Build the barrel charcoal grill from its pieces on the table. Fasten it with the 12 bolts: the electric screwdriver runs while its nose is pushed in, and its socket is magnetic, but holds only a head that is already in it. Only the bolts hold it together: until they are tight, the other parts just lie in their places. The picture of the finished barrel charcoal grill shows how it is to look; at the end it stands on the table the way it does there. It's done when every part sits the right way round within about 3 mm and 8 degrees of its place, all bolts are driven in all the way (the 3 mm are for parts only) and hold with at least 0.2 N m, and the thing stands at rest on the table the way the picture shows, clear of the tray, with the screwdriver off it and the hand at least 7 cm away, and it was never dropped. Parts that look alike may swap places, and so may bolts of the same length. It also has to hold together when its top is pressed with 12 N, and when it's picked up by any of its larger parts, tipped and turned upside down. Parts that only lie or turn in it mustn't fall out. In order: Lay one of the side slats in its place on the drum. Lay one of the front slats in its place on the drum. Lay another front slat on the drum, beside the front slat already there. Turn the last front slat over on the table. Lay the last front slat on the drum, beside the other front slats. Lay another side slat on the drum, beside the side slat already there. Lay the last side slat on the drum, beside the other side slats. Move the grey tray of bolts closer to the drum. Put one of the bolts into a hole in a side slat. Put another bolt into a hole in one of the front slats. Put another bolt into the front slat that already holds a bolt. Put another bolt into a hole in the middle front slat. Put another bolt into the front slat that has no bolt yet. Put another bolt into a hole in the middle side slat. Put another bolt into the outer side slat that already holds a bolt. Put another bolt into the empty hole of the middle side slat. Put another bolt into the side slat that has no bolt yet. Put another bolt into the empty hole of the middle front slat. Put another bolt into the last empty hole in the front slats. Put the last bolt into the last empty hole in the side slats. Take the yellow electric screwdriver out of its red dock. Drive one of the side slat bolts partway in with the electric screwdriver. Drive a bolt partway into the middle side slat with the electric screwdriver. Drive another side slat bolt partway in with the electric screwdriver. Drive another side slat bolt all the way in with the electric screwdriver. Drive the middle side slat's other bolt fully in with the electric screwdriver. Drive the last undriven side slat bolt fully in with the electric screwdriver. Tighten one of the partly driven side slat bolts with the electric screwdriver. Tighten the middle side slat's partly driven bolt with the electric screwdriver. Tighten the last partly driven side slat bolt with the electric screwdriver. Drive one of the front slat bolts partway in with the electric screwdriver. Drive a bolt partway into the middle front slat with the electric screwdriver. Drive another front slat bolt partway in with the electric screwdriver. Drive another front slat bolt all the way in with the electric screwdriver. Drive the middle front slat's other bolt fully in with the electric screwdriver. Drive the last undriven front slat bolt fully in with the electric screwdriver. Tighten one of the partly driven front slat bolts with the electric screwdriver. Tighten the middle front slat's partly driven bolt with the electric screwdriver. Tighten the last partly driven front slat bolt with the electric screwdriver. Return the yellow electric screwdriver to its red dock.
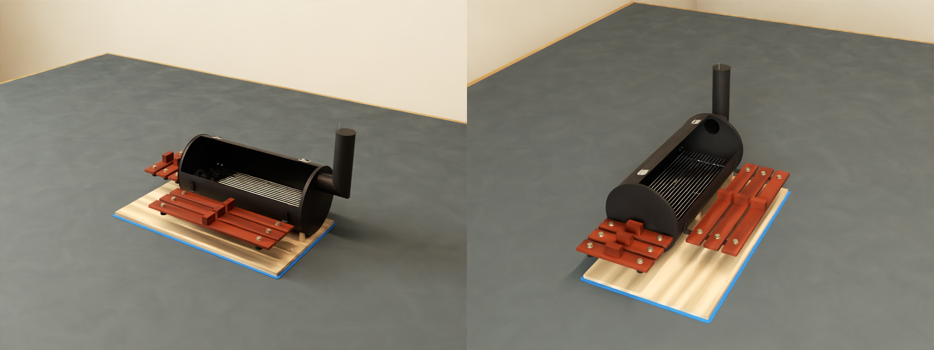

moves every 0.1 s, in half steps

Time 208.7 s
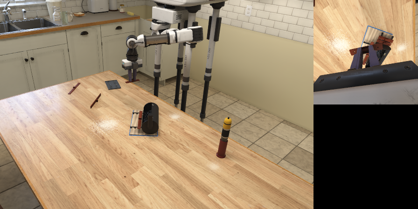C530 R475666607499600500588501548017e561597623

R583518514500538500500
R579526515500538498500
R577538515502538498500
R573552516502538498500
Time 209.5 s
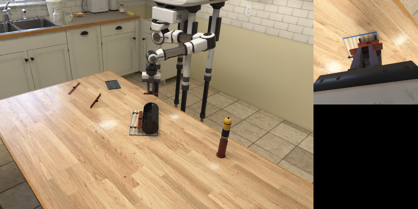C530 R501691613500600501600500501017e585611640

R510590501
R506566499500502500500
R504540499
hold
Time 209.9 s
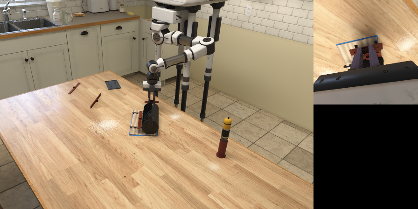C530 R502704613500600501600500499017e585619639

R500504500
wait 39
R500506500500502500500
R500518502e498516498
R498524500
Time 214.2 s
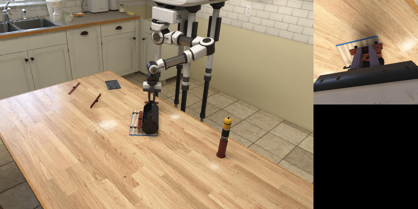C530 R502706613500600501600500498017e585620639

R498522500
R500518500
R500514502
R500510500
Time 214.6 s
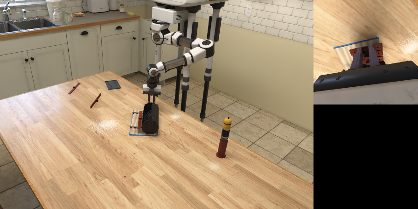C530 R502710613500600501600500498017e584623639

R500506500
R500504500
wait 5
R500502500500500500515
R500502500500500500508
hold
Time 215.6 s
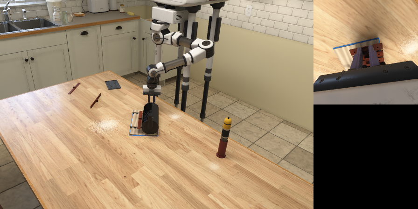C530 R502710613500600500600500498017e584623638

hold
hold
hold
hold
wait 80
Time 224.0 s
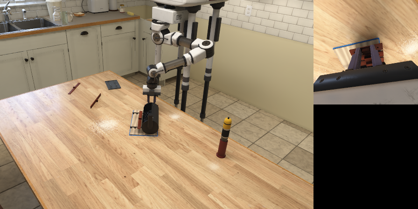C530 R502711613500600500600500498025e584623638

R500496500
R500486500
R498472502
R489460508500494500500
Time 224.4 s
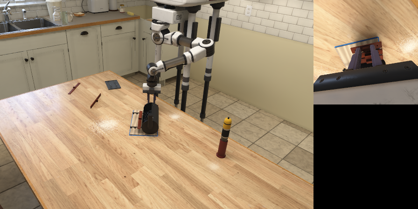C530 R502706613500600500600500499025e584621639

R468460517500484500500
R438474531500474500500e464510461
R415490542500468500500
R405496546500468500500
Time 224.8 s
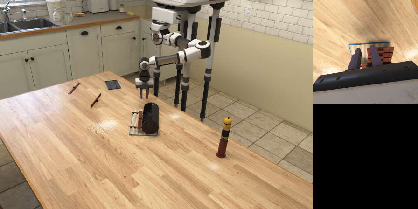C530 R488702620500600500598500518025e577622631

R406498548500472500500e418530435
R406498550500472500500
R406498550500474500503
R406498548500474500500
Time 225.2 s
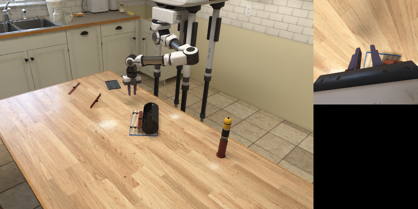C530 R470701629500600500594500535025e558628618

R406498548500474500500e395534456
R406498548500476502500
R406500548500476502495
R406500548500476500500
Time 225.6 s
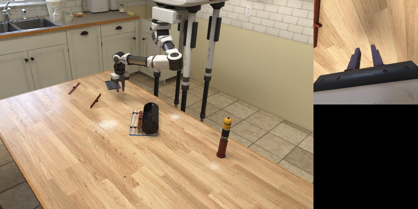C530 R447701640500600500584500554028e535634609

R406500550500478500500
R406500550500478502505e387524498
R406500548500476502500
R406502548500476500500
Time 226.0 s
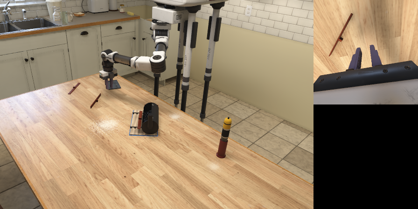C530 R427701651501600500574500568023e510638608

R406502550500478502500
R406502550500478502500
R406502548500476502503e400514532
R405502546498476500500
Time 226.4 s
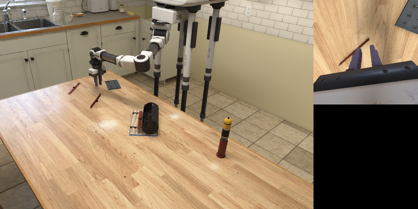C530 R409701660500600500563499578023e487641613

R405504546498476500500
R406502550500476502500
R406504550500476502495
R406504548500474502500
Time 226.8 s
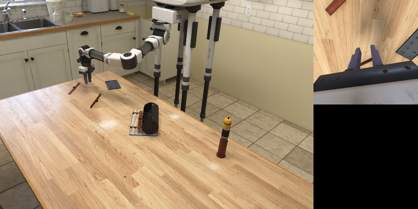C530 R387702671501600500546500589026e466641623

R406508548500474502500
R407510545500472502500
R409514545498470502500e428506575
R411520543498470502500
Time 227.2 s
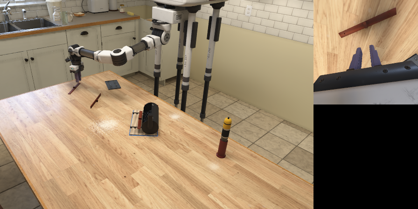C530 R369704680501600500528500596021e449641638

R424528537500472502500
R452532521500480502500
R479528507500488502500
R492516499
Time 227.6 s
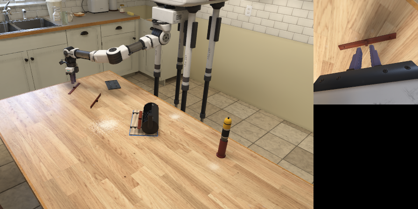C530 R358711685501600500513500599021e441643650

R498506498
hold
hold
hold
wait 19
